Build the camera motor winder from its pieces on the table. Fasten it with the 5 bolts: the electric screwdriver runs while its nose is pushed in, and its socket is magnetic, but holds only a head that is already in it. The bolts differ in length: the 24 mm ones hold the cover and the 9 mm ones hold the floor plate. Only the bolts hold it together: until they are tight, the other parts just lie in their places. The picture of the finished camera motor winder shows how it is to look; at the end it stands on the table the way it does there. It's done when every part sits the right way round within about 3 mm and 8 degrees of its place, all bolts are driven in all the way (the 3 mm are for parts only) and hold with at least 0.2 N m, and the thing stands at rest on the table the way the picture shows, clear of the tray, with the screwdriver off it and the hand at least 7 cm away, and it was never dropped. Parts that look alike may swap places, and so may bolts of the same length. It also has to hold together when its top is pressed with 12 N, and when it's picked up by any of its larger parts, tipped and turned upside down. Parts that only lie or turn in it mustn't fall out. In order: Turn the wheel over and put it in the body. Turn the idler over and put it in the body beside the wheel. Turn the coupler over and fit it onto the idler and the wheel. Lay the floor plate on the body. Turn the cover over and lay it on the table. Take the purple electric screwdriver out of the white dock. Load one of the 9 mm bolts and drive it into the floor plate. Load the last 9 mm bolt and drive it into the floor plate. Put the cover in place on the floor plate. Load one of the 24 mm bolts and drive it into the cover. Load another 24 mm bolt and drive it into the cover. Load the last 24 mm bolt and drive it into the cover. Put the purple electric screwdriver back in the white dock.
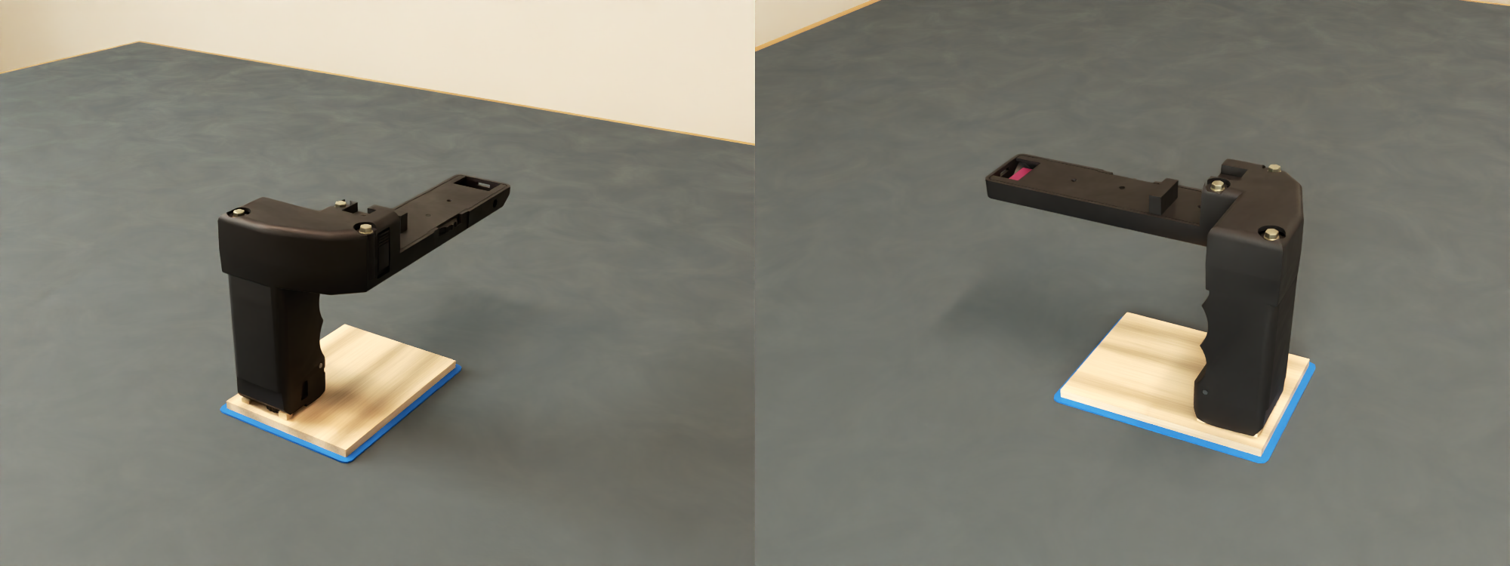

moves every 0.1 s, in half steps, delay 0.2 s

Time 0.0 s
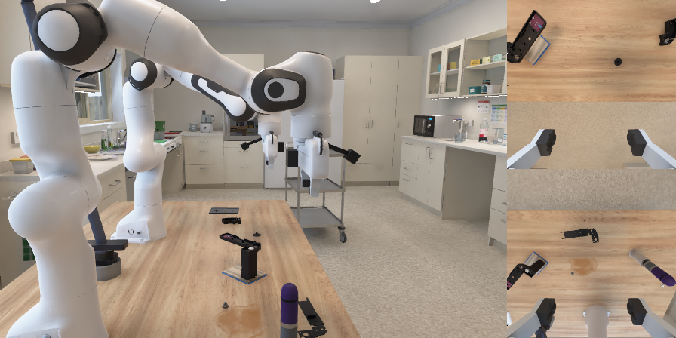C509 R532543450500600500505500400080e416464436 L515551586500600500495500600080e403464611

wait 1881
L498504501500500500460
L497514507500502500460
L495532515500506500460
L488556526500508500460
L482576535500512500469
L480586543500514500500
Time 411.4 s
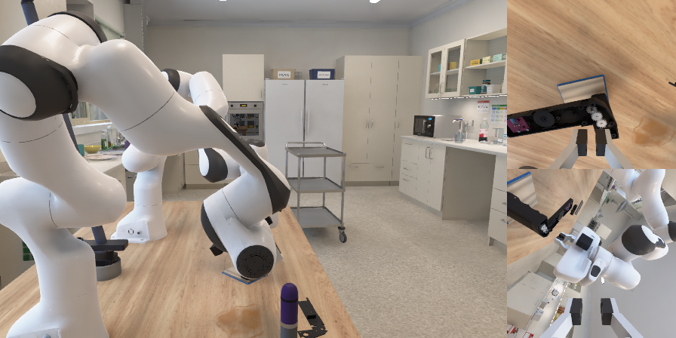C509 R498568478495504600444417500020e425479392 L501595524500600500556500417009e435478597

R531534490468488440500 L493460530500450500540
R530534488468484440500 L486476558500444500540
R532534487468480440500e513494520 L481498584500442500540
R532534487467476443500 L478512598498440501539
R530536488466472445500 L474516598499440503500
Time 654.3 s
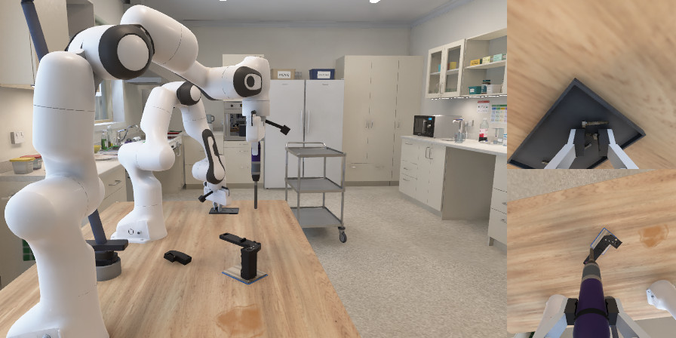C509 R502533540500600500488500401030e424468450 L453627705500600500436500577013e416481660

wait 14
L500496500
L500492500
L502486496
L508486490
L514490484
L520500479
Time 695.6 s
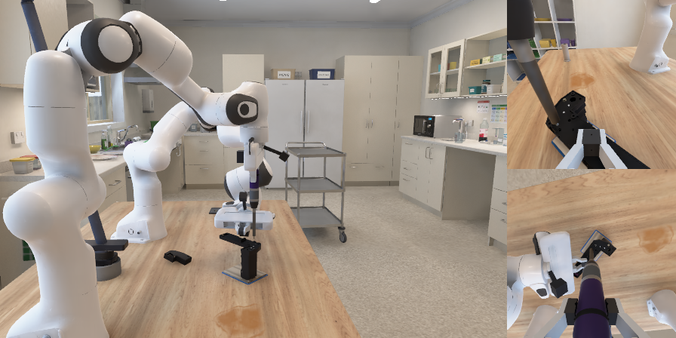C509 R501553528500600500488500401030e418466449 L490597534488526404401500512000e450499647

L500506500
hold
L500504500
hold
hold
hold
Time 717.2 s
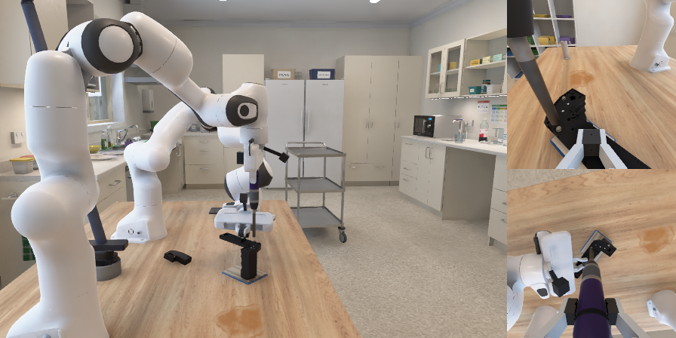C509 R501552529500600500488500401030e418466449 L490598533488527405401498512000e451499645

hold
hold
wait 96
R500496500
R502484499 L500498500
R501470497 L501492502497500495500
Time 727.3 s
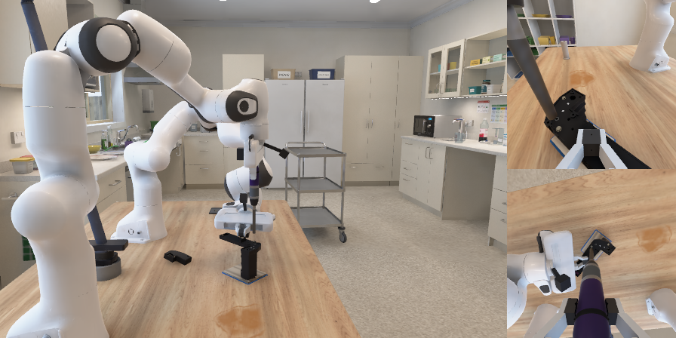C509 R501550529500600500488500401030e417466449 L490598533488527405401498512000e451499645

R500454493 L501482506503504489500
R501446483 L505474516509508480500e471462494
R504452460 L507468526520514467500
R503470437 L503468536528520457500
R503484414 L497470537532528452500
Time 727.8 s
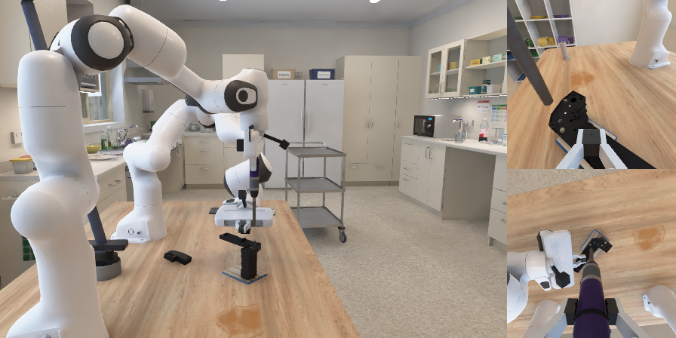C509 R501542527500600500488500401030e413465448 L490595535487531406401506515000e448494645

R500494401 L490482537534534453540
R504496399 L472496527534538456540
R506498407 L453510515534542456540
R505498429 L438522505533546458540
R503498456 L432530500534548463500
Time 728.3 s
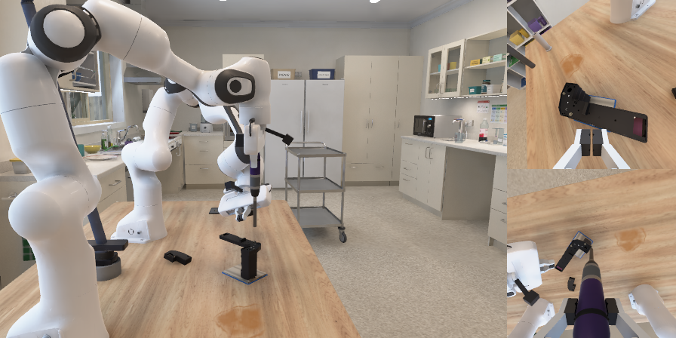C509 R502538505500600501488501401030e400463444 L488589544484562423419536546010e430475631

R502498480 L427532500532550468500
L427530500533552473500e446480428
L428528502532556476500
L427528503532558480500
L427528503530558484500
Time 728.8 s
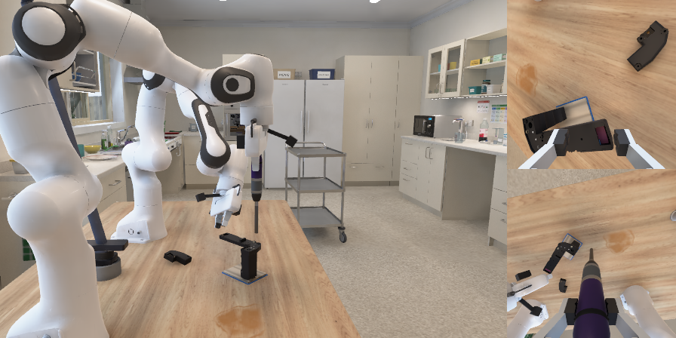C509 R503538494500600500488500401030e396463443 L470597545480586454462537585050e416467612

L430526501530558488500e475500471
L430526501529560494500e516502507
L433530501528558499500
L444536501523548503500
L461544501517536501500
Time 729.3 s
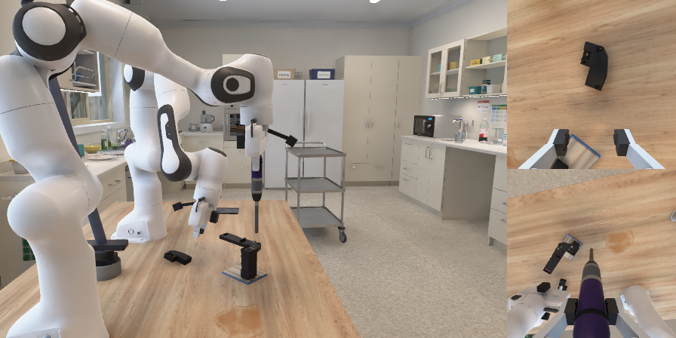C509 R503538494500600500488500401030e396463443 L451604545477597492518512598050e407466601

L477550500510522501500
L488552500503510501500
L496540498
L499526498
L500512500
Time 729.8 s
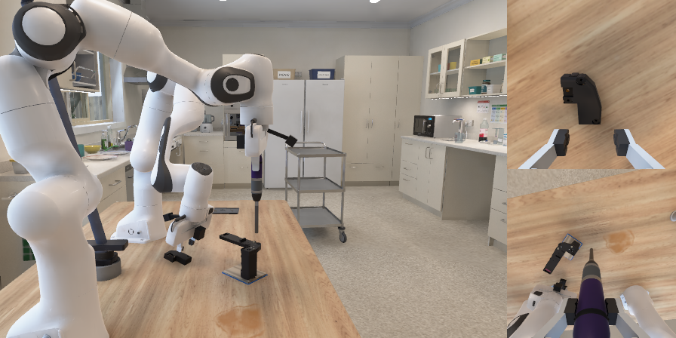C509 R503538494500600500488500401030e396463443 L442616546477596513545499589050e428472603

L500504500
L499498498500500500500
hold
hold
hold
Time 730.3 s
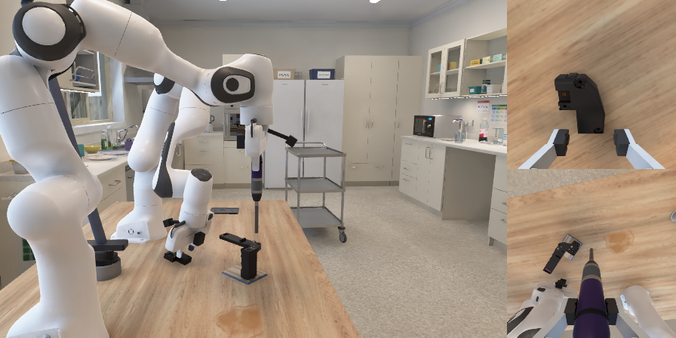C509 R503538494500600500488500401030e396463443 L442619546477596512545499589050e432475602

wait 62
L500502500
L500506500
L497512499
L496518500
L494522501
L497520502
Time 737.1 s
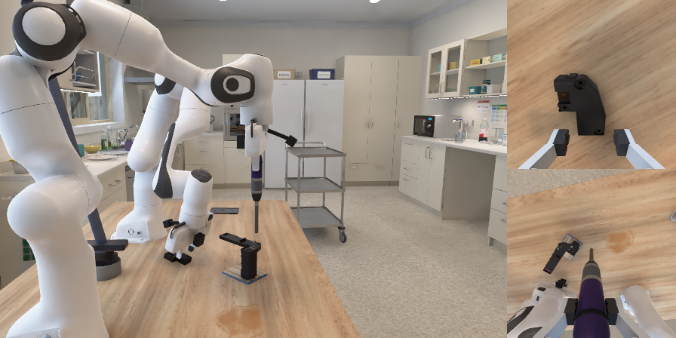C509 R503538494500600500488500401030e396463443 L441620546477596512545499589050e433475602

L498516501
L498512501
L497508502
L498506501
hold
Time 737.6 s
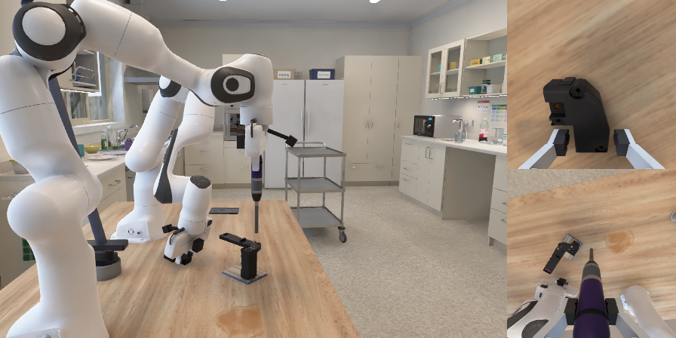C509 R503538494500600500488500401030e396463443 L440625546477596512545499589050e437479600

hold
hold
L500500500500500500492
hold
hold
L500500500500500500492
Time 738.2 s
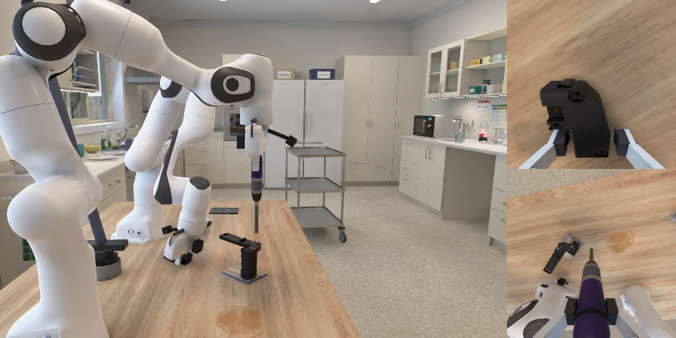C509 R503538494500600500488500401030e396463443 L440626546477596512545499589047e438479599

hold
L500500500500500500492
hold
hold
hold
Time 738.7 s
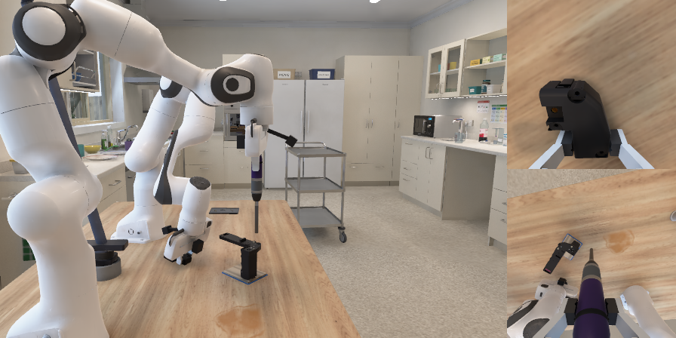C509 R503538494500600500488500401030e396463443 L440626546477596512545499589035e438479599

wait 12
R499498498 L500498500
R499496491 L500492500
R500494481 L500482500
R502492457 L500466500
R504494434 L502450499498502501500
R505498417 L502438499496510500500
R505500412 L501430502494522501500
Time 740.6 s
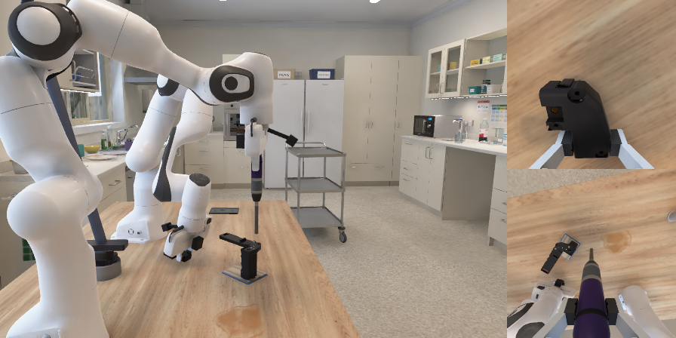C509 R503537489500600500488500401030e394463442 L440622546477597512545499589035e434476601

R505500424 L501434502494528501500e373456484
R503500444 L500454504497526502500e356472450
R503500458 L499462503496526500500e357488443
R503498463 L502458496493526500500
R503500463 L506452491492528498500e406500492
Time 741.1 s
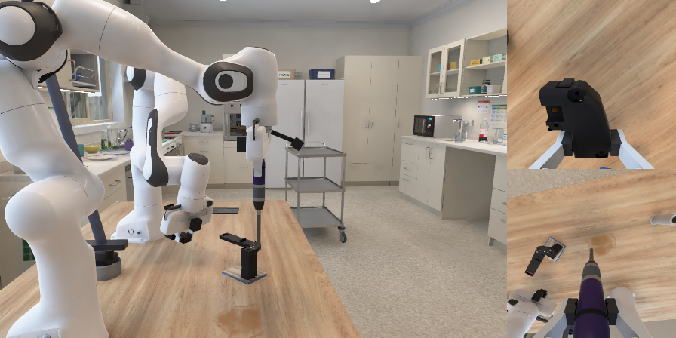C509 R504537469500600501488500401030e389464440 L440606546479597511561504579035e406466599

R501500464 L522452486492540498500
R500500469 L541452475487554498500
R500498481 L564462463487560498500
L580476455488560496500
L589484450488560496500
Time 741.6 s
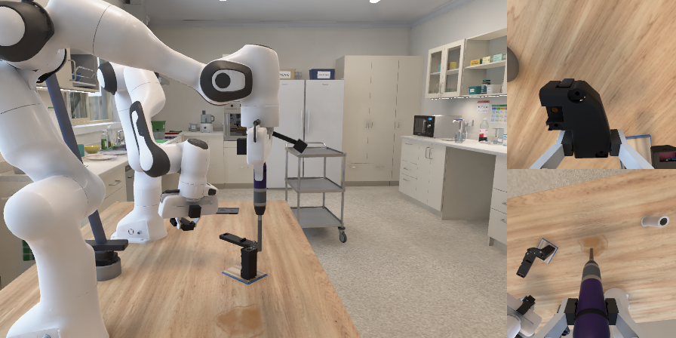C509 R504537460500600500488500401030e388464440 L445594543484598508584510553035e385465595

L590488447488562496500
L589490450488562496500
L590490452489560493500
L589488450490560492500
L588488448491560494500
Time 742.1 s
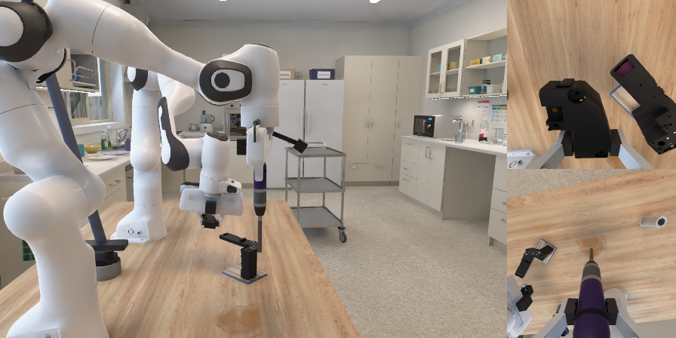C509 R504537459500600500488500401030e388464440 L468589530490599505599510496035e413467601

L587490451493560493500
L580496455493556493500
L562508464496544493500
L544520476497530495500
L522532486498516497500
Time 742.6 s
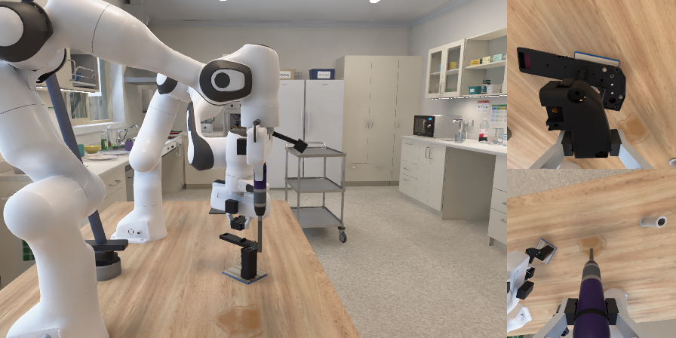C509 R504537459500600500488500401030e388464440 L491587518498600501582503443035e436477604

L507538496
L496534498
L496522498
L497510499
hold
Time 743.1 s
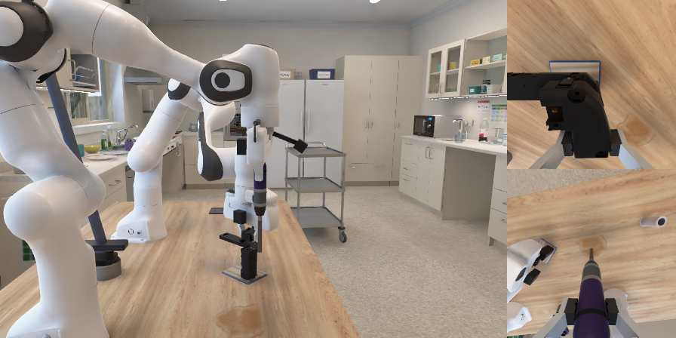C509 R504537459500600500488500401030e388464440 L497595515500600500573500431035e444484602

hold
hold
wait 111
L500502500499500498500
L500504500
L500508500
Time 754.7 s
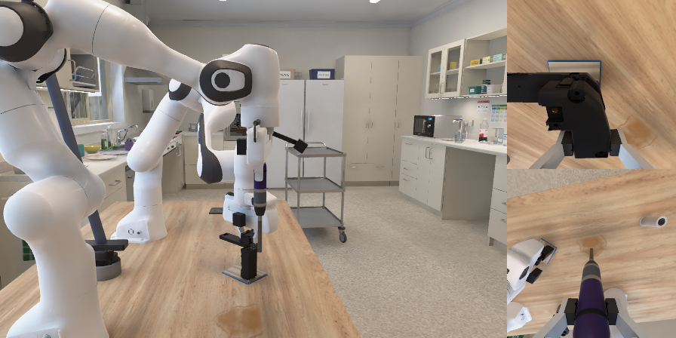C509 R504537459500600500488500401030e388464440 L497596514500600500573500432035e445484602

L500512500499500498500
L500514500
L500514500
L500510500
L500506500
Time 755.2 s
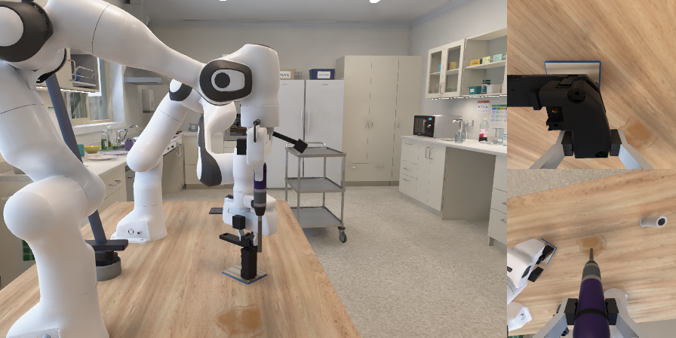C509 R504537459500600500488500401030e388464440 L497598514501600499573498432035e446485602

hold
L500502500
L500502500
L498502501
L501502502
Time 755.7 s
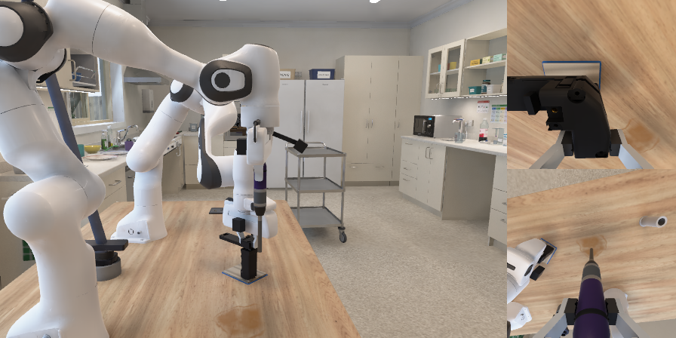C509 R504537459500600500488500401030e388464440 L497600514501600499573498432035e446486601

hold
L501502502
L500502500
L500504500
hold
hold
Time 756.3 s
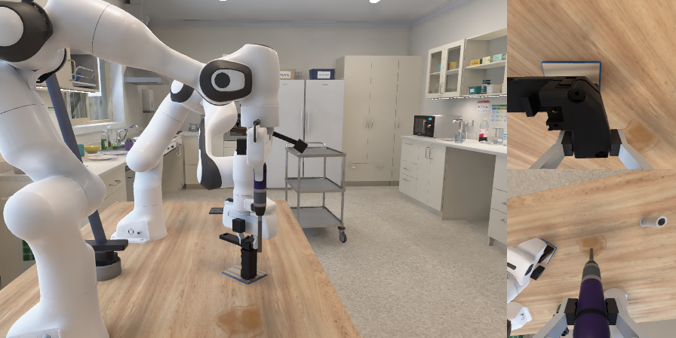C509 R504537459500600500488500401030e388464440 L497601514501600499573498432035e447486601

L498502501
hold
L500502500
hold
hold
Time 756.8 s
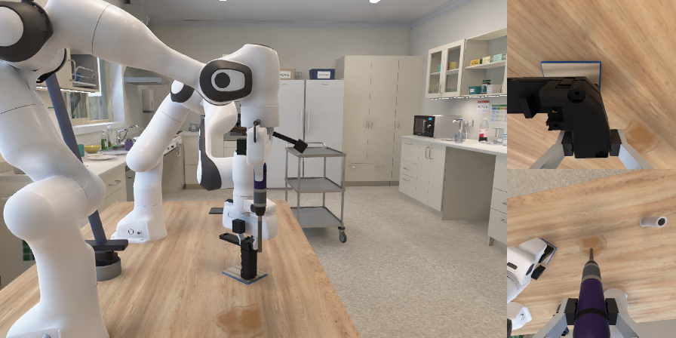C509 R504537459500600500488500401030e388464440 L497601514502600499573498431035e447486601

L500502500
hold
L500502500
hold
hold
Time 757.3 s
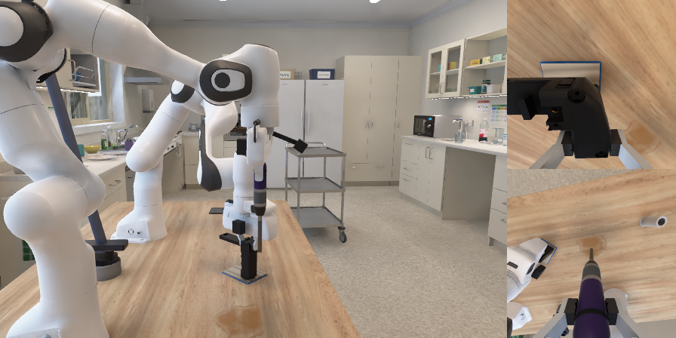C509 R504537459500600500488500401030e388464440 L497602514501600499573498432035e447486601

hold
hold
hold
hold
hold
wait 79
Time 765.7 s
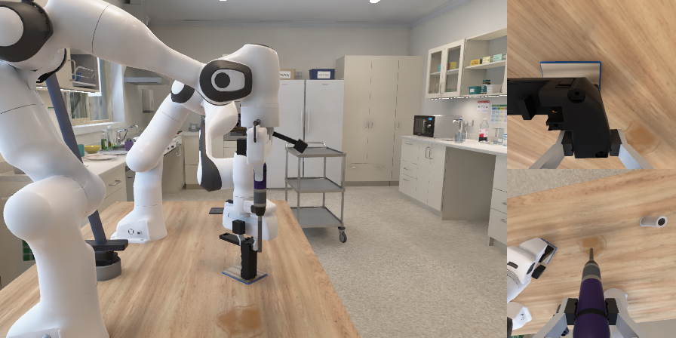C509 R504537459500600500488500401030e388464440 L497602514501600499573498432035e447486601

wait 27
L500500500500500500515
L500500500500500500506
hold
hold
hold
L500502500
L500506500
L500510500
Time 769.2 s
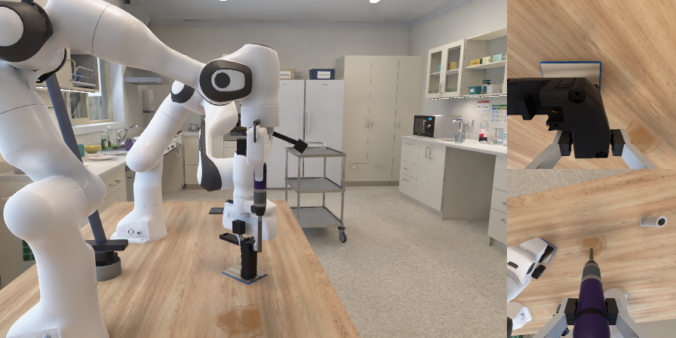C509 R504537459500600500488500401030e388464440 L497602514501600499573498432041e447486601

L500510500
L500508500
L500504500
L500502500
L500500500502500499492
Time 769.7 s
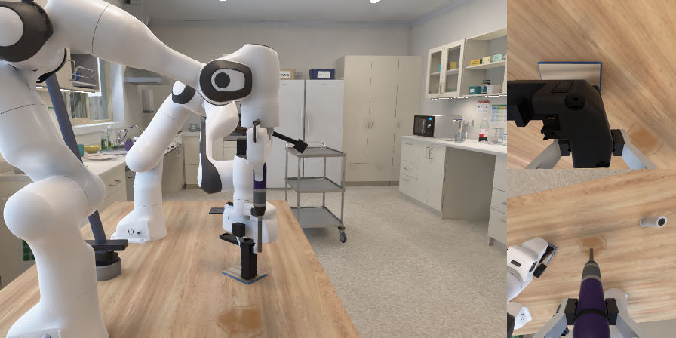C509 R504537459500600500488500401030e388464440 L497604514501600499573498432041e448487600

hold
hold
hold
L500500500500500500492
hold
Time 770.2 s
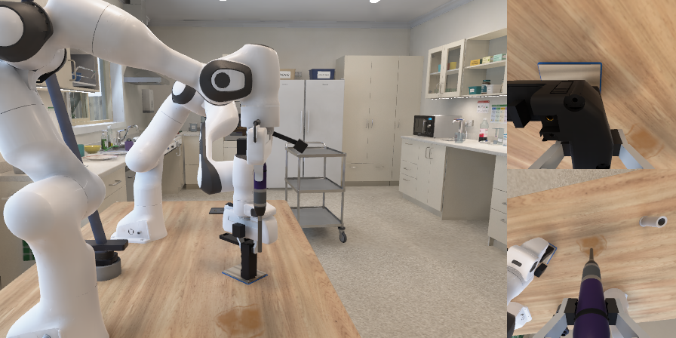C509 R504537459500600500488500401030e388464440 L497604514502600500573499432036e448488600

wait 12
L500500500500500500514
L500500500500500500510
hold
hold
hold
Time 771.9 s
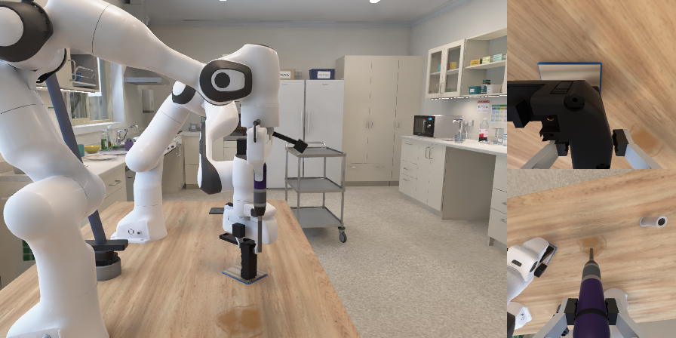C509 R504537459500600500488500401030e388464440 L497604514502600500573499432050e448488600

L500498500
L500494500
L500488500
L499484498
L500480500
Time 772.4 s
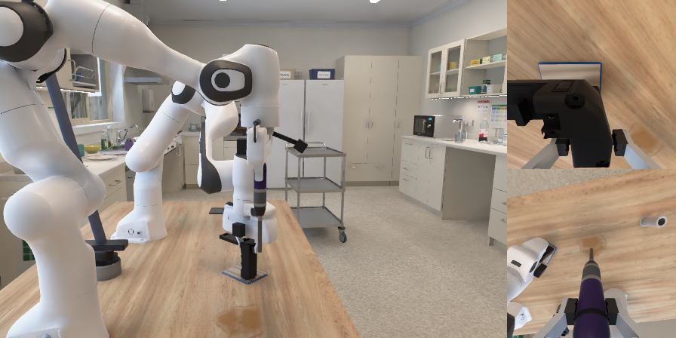C509 R504537459500600500488500401030e388464440 L497603514502600500573499432046e448487600

L501478502
L501472502
L499468498
L500472500
L501482502
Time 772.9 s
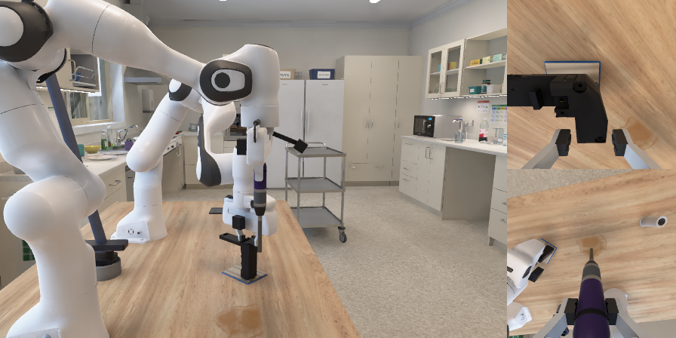C509 R504537459500600500488500401030e388464440 L496597514502600500573499432046e445484601

L500492500
hold
hold
L500500500
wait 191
L500496500
L500490500
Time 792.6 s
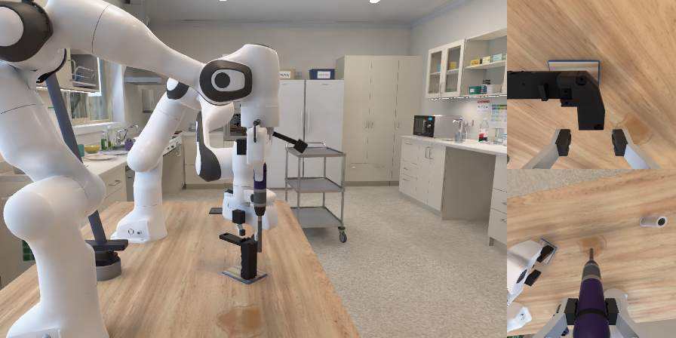C509 R504537459500600500488500401030e388464440 L497594514502600500573499432046e443483602

L500474500500498500500
L498462501498494501500
L497452514498490501500
L496456531500486500492
R503498512500502500500 L494474555500482500500
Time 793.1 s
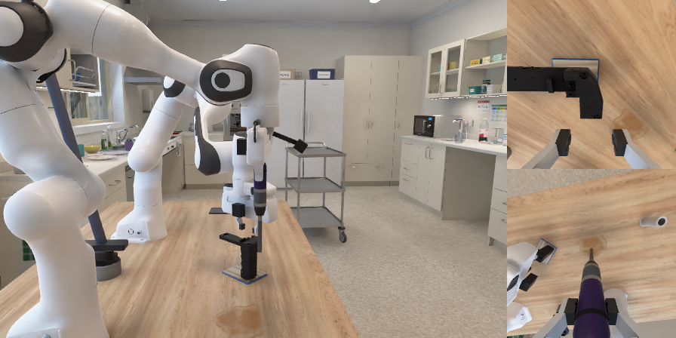C509 R504537459500600500488500401030e388464440 L496588515501600499575498434046e440480603

R505496527500506500500 L490496579501482502492
R509494553499510498500 L487510597501480502492
R513492572499512498500 L485514601500480500492
R516492587500514500500 L488518606501482502492
R519492592500516500500 L488518606501482502492
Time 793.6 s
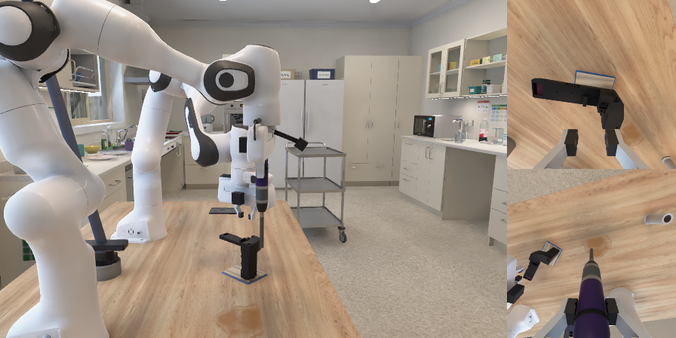C509 R506537467500600500482500402030e390464440 L494584533502600499585498447026e426471607

R518492594500516500500 L488518606501480502492
R517490593500516500500 L487516604501480502492
R517492593502516499500 L486514607501480502500
R519492592502516499500 L483512607500482500500
R519494589502514499500 L483514607500482500500e456496478
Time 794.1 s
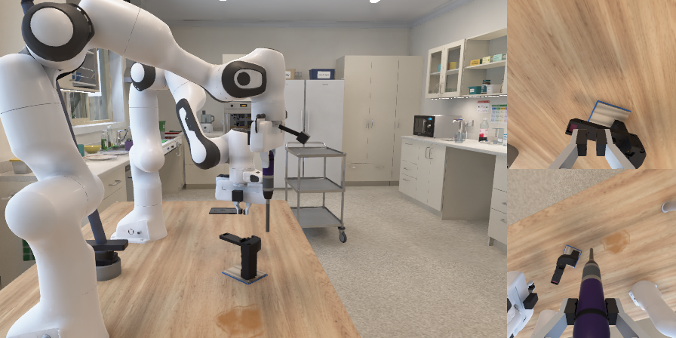C509 R511535491500600499467499406030e401463443 L490589561501600499593499463009e409465604

R521492583502514499500 L485514605501480502500
R514494564502510499500 L487516604503480501500
R507496542502506499500 L488516603503482501500
R503498520500504500500 L489516605501482502500
R501498506500502500500 L489518608501480502500
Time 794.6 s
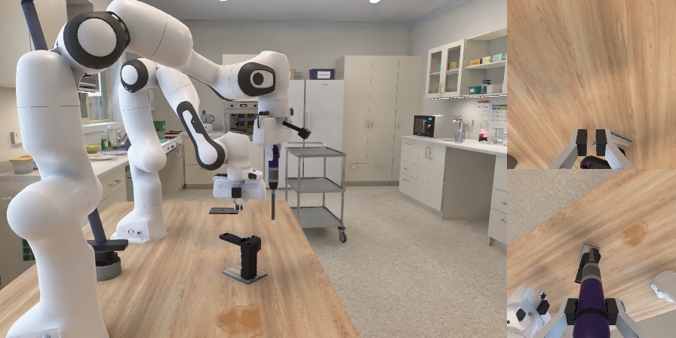C509 R515533512501600499456500410030e415465446 L486593590501600499598499480009e400464600

L486516607500480500500
L485514605500480500500
L483514607503480501500
L483516607503482501500
L485516605501482502500
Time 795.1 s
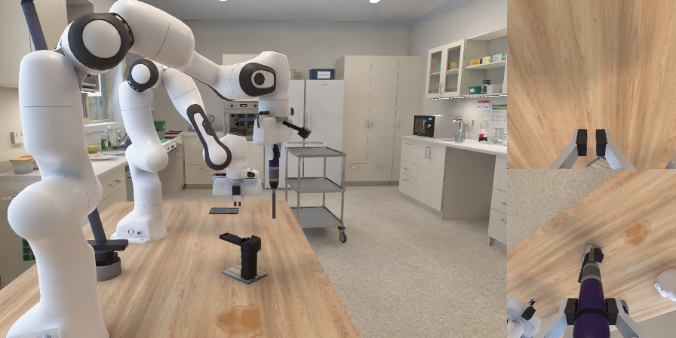C509 R515533514501600499454500411030e417465446 L483597618501600499600499498009e402464605

L487516604501480502500
L489516605502480499500
L492516608502480499500
L492514608500480500500
L488514606501482502500
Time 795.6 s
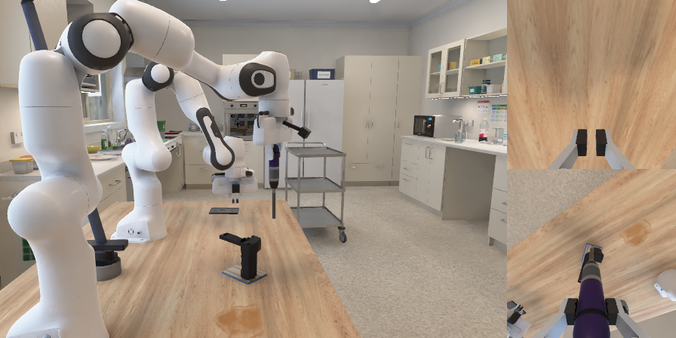C509 R515533514501600499454500411030e417465446 L479601646501600499599499515009e407464616

L487514604503482501500
L487516604502480499500
L487516604500480500500e507518569
L487518604500480500500
L488518603502482499500
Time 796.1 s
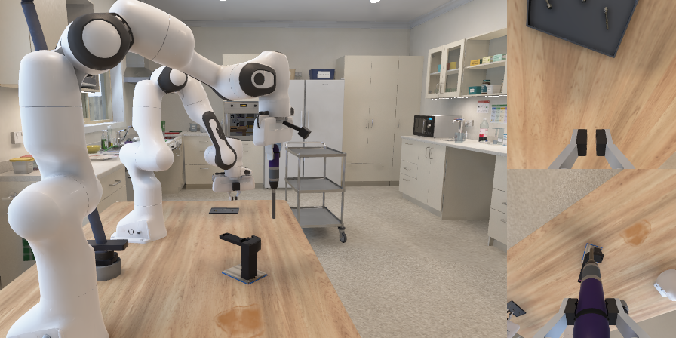C509 R515533514501600499454500411030e417465446 L476605675500600499595500533009e412468632

L491520600502482499500
L490526583502484499500
L490536565502488499500
L497546537
L501552516501498502500
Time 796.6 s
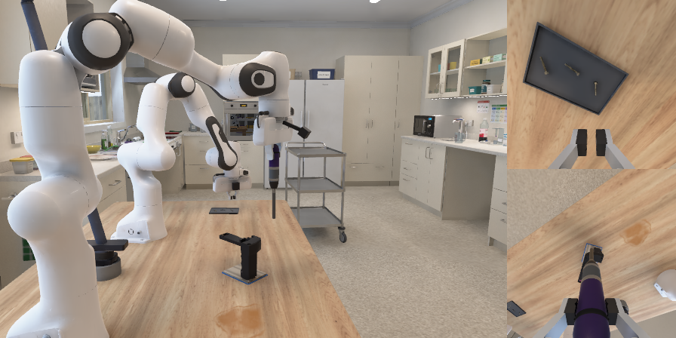C509 R515533514501600499454500411030e417465446 L472611700500600499588500547009e414474649

L501544502
L500530500502500499500
L500514500
hold
hold
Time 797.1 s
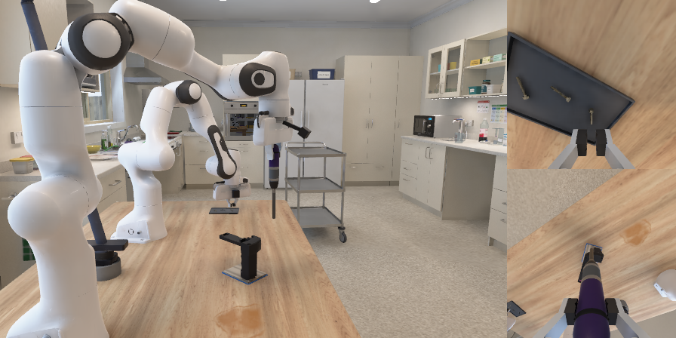C509 R515533514501600499454500411030e417465446 L472622704500600500587500549009e418481658

hold
hold
hold
hold
L500500500
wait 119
L500502500
L500506500
L500512500
L497518499500498500500
L499520498
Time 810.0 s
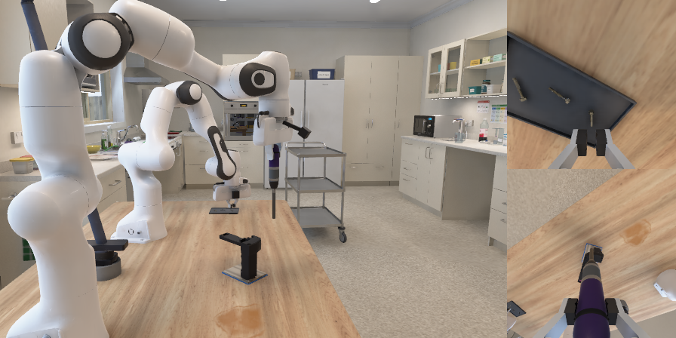C509 R515533514501600499454500411030e417465446 L472622703500600500587500549009e419482659

L499516498
L500510500
L501508502
hold
hold
